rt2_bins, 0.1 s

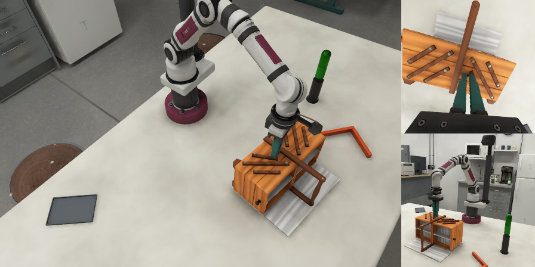R 443 -89 174, -1 -1 -100, 7 -100 1, 6. Camera 645 -603 921, -44 45 -78, 77 64 -6

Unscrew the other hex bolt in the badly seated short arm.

0 128 128 128 128 129 160 244
